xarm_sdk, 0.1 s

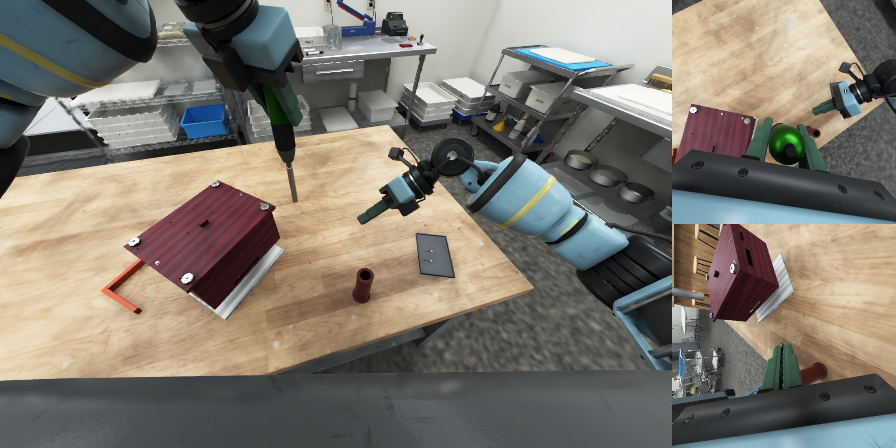R 511 -71 963, -12 74 -66, 62 -46 -63, 2. L 513 73 1201, 37 -21 -90, -50 -86 0, 32. Base. Camera 172 -1 1348, 64 -1 -77, -1 -100 0
right.set_servo_cartesian([511.4, -70.9, 963.5, -136.5, -24.1, 32.2])
right.set_gripper_position(13)
left.set_servo_cartesian([513.3, 72.8, 1200.7, -179.7, -25.3, -30.3])
left.set_gripper_position(250)
base.move(0.0, 0.0, 0.0)

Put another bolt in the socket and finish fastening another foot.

right.set_servo_cartesian([503.3, -47.2, 970.8, -135.7, -37.2, 40.9])
right.set_gripper_position(2)
left.set_servo_cartesian([513.1, 73.0, 1201.4, -179.7, -25.4, -30.3])
left.set_gripper_position(0)
base.move(0.0, 0.1, 0.0)
